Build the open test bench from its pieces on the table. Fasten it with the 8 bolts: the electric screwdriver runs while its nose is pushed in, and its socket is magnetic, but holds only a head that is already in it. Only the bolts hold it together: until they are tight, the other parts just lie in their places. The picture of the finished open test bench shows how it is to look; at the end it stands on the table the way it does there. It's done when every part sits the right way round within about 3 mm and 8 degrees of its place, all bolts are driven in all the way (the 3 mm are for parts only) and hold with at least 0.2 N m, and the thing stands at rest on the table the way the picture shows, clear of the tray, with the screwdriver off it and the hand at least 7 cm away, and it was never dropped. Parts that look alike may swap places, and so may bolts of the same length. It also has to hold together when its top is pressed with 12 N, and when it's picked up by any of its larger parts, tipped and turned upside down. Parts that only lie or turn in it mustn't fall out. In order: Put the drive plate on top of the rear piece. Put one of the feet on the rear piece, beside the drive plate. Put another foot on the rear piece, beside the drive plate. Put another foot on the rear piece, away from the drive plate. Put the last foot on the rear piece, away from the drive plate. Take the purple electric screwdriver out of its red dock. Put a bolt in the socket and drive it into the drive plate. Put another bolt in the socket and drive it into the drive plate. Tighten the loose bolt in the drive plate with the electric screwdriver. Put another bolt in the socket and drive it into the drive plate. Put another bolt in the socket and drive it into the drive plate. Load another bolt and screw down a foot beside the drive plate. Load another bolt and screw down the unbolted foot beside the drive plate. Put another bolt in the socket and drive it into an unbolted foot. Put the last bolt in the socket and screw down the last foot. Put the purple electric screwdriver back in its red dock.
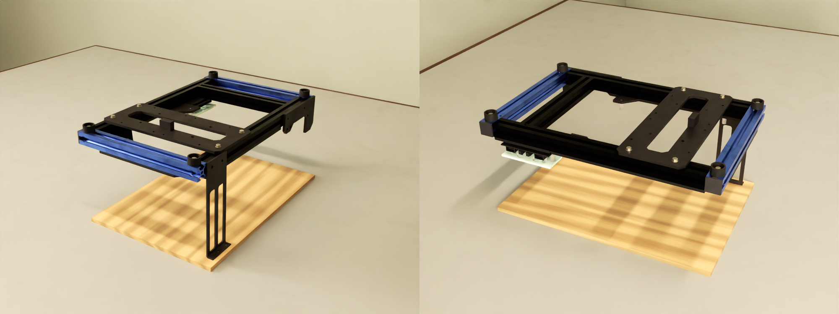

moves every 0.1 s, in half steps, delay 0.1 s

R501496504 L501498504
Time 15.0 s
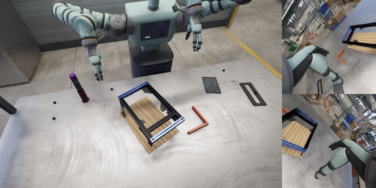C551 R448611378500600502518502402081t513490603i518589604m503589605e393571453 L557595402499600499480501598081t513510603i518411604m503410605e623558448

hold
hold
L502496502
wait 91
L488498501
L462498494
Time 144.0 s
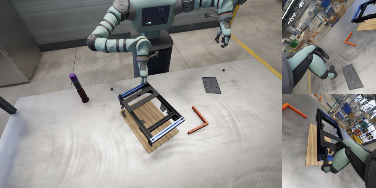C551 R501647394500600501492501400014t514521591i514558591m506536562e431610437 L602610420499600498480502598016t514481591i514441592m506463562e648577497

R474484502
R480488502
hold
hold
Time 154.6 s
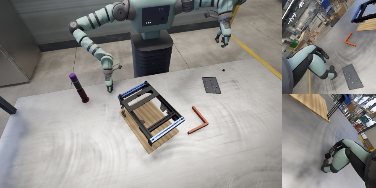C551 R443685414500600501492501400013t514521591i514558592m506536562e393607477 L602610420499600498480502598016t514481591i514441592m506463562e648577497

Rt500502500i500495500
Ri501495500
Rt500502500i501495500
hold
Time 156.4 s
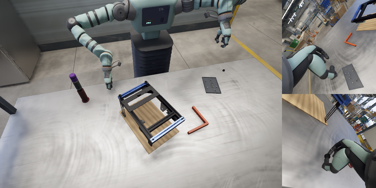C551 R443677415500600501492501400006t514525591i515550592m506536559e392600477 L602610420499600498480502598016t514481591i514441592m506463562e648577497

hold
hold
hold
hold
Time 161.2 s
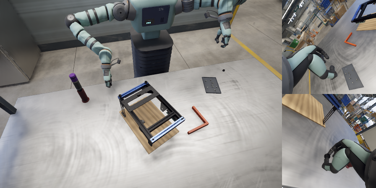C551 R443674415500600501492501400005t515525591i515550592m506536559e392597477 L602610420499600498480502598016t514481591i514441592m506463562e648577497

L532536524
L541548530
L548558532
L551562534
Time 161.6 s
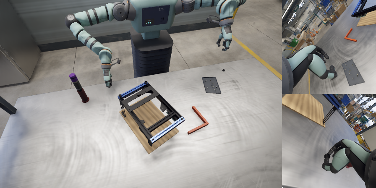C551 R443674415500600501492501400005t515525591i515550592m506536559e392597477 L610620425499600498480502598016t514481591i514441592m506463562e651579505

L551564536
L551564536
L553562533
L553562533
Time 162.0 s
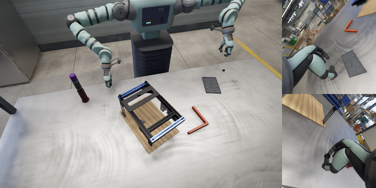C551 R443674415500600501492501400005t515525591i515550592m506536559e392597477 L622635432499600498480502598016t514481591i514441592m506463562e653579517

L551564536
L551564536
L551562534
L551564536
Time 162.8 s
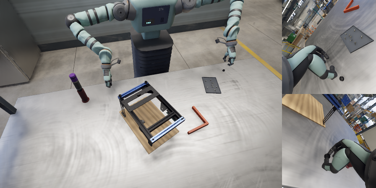C551 R443674415500600501492501400005t515525591i515550592m506536559e392597477 L645665446499600498480502598016t514481591i514441592m506463562e654580529

L546558531
L539550528
L529536520
L517520513
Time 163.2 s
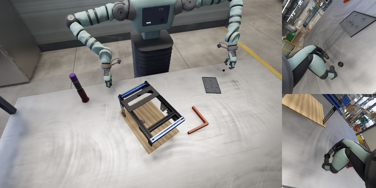C551 R443674415500600501492501400005t515525591i515550592m506536559e392597477 L654677453498600498480501598016t514481591i514441592m506463562e655584530

L508508506
hold
L498496502
hold
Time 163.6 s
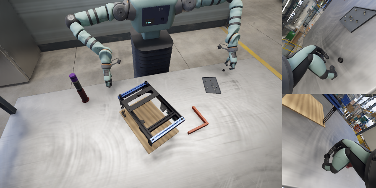C551 R443674415500600501492501400005t515525591i515550592m506536559e392597477 L656679453499600498480502598016t514481591i514441592m506463562e655585530

hold
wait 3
L496498501
L490502500
L483508498
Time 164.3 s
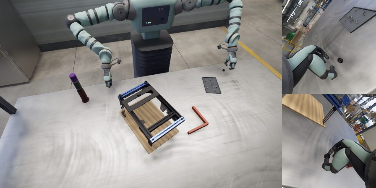C551 R443674415500600501492501400005t515525591i515550592m506536559e392597477 L655680453499600498480502598016t514481591i514441592m506463562e655585530

L477512497
L477514499
L484514500
L492514500
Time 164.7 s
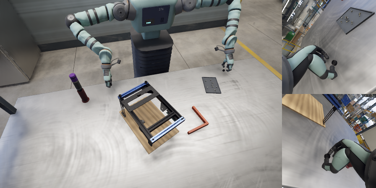C551 R443674415500600501492501400005t515525591i515550592m506536559e392597477 L651683453499600498480502598016t514481591i514441592m506463562e655589530

L496510501
L498504502
hold
hold
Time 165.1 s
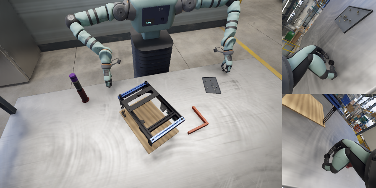C551 R443674415500600501492501400005t515525591i515550592m506536559e392597477 L651685452499600498480502598016t514481591i514441592m506463562e655591529

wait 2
L500498500
L500502502
L498506502
L498506502
L500504502
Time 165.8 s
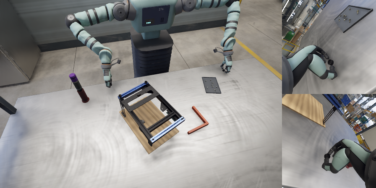C551 R443674415500600501492501400005t515525591i515550592m506536559e392597477 L650686452499600498480502598016t514481591i514441592m506463562e655592529

L500504502
L500496502t499500500
Li499499501
L500498502
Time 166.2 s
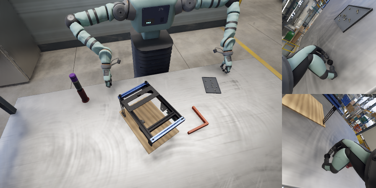C551 R443674415500600501492501400005t515525591i515550592m506536559e392597477 L650686452499600498480502598016t514481590i514441591m506463562e655593529

hold
Li500499500
hold
Lt501498500i500502500
Lt501495500i500505500
hold
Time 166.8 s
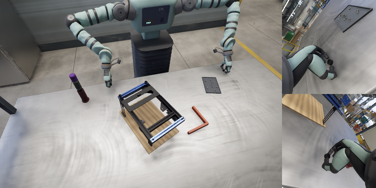C551 R443674415500600501492501400005t515525591i515550592m506536559e392597477 L651686453499600498480502598016t514480590i514440591m506463562e655593529

Li501505500
Li500505500
Lt500499500i500505500
Lt500498500i500505500
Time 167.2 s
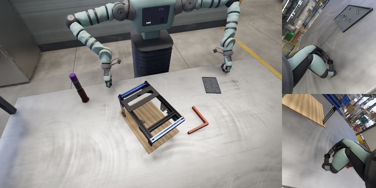C551 R443674415500600501492501400005t515525591i515550592m506536559e392597477 L651686453499600498480502598008t514476591i515447591m506463562e655593529

Lt500497500i500505500
Lt500500499i500501499
Lt500500499m500500498
hold
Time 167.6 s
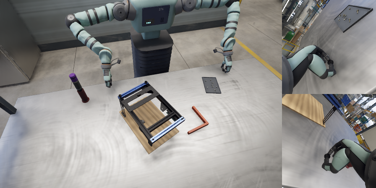C551 R443674415500600501492501400005t515525591i515550592m506536559e392597477 L651686453499600498480502598007t514475591i515450592m506463562e655593529

Lt500497499i500502499m500500497
Li500502500
hold
hold
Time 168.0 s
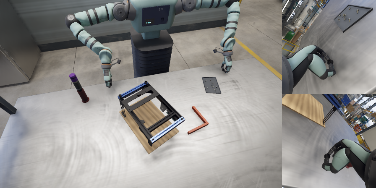C551 R443674415500600501492501400005t515525591i515550592m506536559e392597477 L651687453499600498480502598006t514475590i515450591m506463559e655593529

L500492502m500500499
L500488502t501499500
L498476500
L498462502
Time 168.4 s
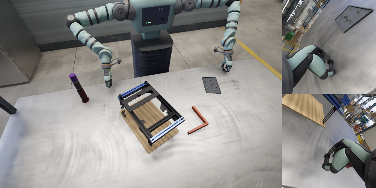C551 R443674415500600501492501400005t515525591i515550592m506536559e392597477 L651685453499600498480502598006t515475590i515449592m506463558e655592529

L498454502
L498452502
L500466502
hold
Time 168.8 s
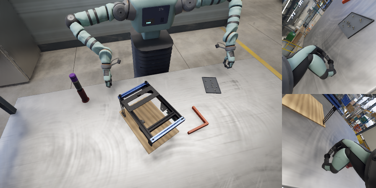C551 R443674415500600501492501400005t515525591i515550592m506536559e392597477 L651676452499600498480502598006t515475590i515450592m506463558e655584531

hold
hold
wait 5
Li501503499
hold
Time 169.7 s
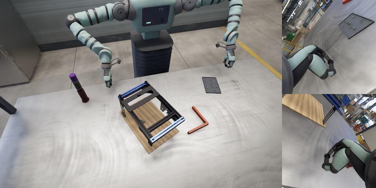C551 R443674415500600501492501400005t515525591i515550592m506536559e392597477 L651675452499600498480502598006t515475590i515450592m506463558e654583531

hold
Li500502499
hold
hold
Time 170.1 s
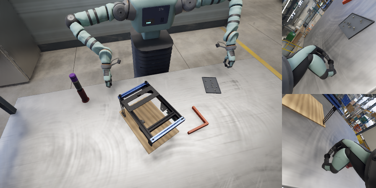C551 R443674415500600501492501400005t515525591i515550592m506536559e392597477 L651675452499600498480502598006t515475591i516450592m506463558e654583531

Lt499498499
hold
hold
Lt500499499
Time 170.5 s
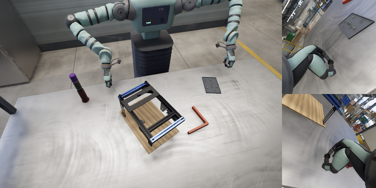C551 R443674415500600501492501400005t515525591i515550592m506536559e392597477 L651675452499600498480502598006t514475591i515450592m506463558e654583531

hold
hold
hold
hold
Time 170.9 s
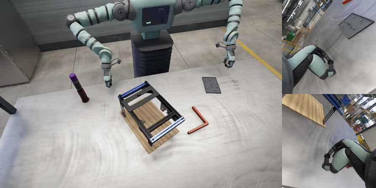C551 R443674415500600501492501400005t515525591i515550592m506536559e392597477 L651675452499600498480502598006t514475590i515450592m506463558e654583531

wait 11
Lt501499500
hold
hold
R500496502 L498496502
R500486502 L496484499
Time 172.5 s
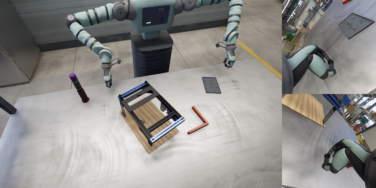C551 R443674415500600501492501400005t515525591i515550592m506536559e392597477 L651675452499600498480502598006t515475591i515450592m506463558e654583531

R500474502 L493470495
R505456503 L488450492
R507438505 L483430489
R509424502 L478420484
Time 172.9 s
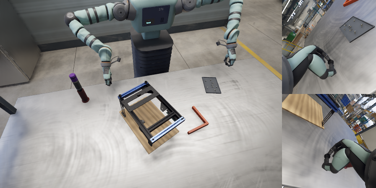C551 R444668415500600501492501400005t515525591i515550592m506536559e392593477 L649669451499600498480502598006t515475591i515450592m506463558e654580532

R513416501 L473416479
R521416495 L465418471
R529420491 L457426464
R534426486 L454430457
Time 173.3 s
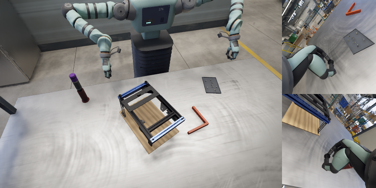C551 R446653415500600501491501400005t515525591i515550592m506536559e393582478 L644654447499600498480502598006t515475591i515450592m506463558e652573533

R539428483 L451432454
R545428482 L451432454
R546430484 L449432456
R542434485t501502499 L452434460t499498499
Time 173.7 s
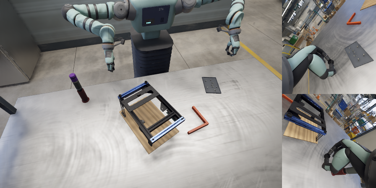C551 R456635411500600501492501400005t515525591i515549592m506536559e395584472 L633637436499600498480501598006t515475591i515450592m506463558e653576527

R536440486 L457440463
R526454490 L467454473
R517468494 L480470482
R510482500 L488482492
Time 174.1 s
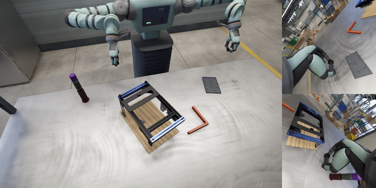C551 R464623407500600501492501400005t515525591i515549592m506536559e399586464 L624625428499600498480501598006t514475590i515450592m506463558e653580517

hold
Lt501499500
hold
hold
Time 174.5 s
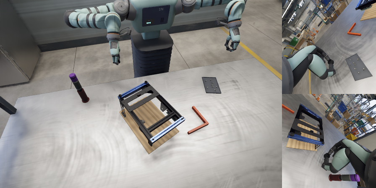C551 R465621407500600501492501400005t515525590i515549592m506536559e400586462 L622623427499600498480502598006t514475590i515450592m506463558e653580515

hold
Lt500497499i500503499
hold
hold
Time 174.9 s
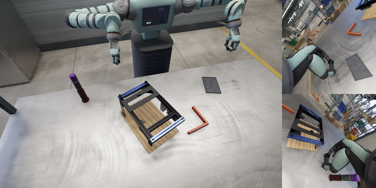C551 R465621407500600501492501400005t515525590i515549592m506536559e400586462 L622623426499600498480502598006t515475591i515450591m506463558e653580515

Rt499501500 Lt500498499
hold
B505499500
B517495500
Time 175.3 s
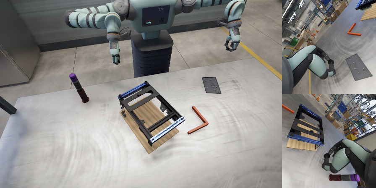C551 R465621407500600501492501400005t515525591i515549592m506536559e400586462 L622623427499600498480502598006t515475591i515451592m506463558e653580515

B531490500
B542487500
B548485500
B547485500
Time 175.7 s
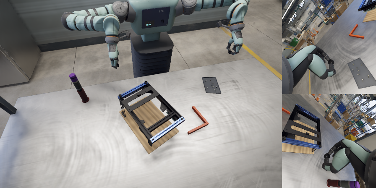C551 R464621395500600501492501400005t515525591i515549592m506536558e399586449 L621622415499600498480502598005t515475591i515451592m506463558e652581501

Rt501502499 B540487500
B528491500
B513496500
hold
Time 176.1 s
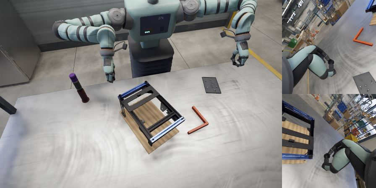C551 R461622374500600502492502400005t515525591i515549592m506536558e397586432 L619623394499600499480501598005t515475591i515451592m506463558e650580485

hold
hold
hold
hold
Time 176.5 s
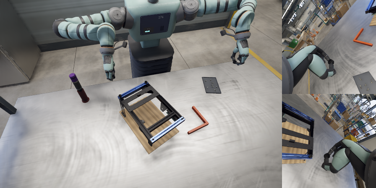C551 R462621376500600501492501400005t515525591i515549592m506536558e397586431 L619622396499600498480502598005t515475591i515451592m506463558e650580484

hold
hold
hold
hold
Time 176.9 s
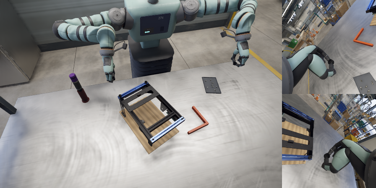C551 R462621375500600501492501400005t515525591i515549592m506536558e397586431 L619623395499600498480502598005t515475591i515451592m506463558e650580483

hold
R500502500 L500502500
R500516500 L500516500e503524493
R500534500 L500534500e504546491
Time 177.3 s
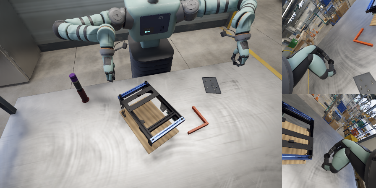C551 R462622375500600501492501400005t515525591i515549592m506536558e397586431 L619623395499600498480502598005t515475591i515451592m506463558e650580483

R500544500502500500500e501524494 L500544500502500500500e506554490
R500540500 L500540500e505550493
R498526502t499501500 L498526502e503536497
R497510507498500500500 L497510507498500500500
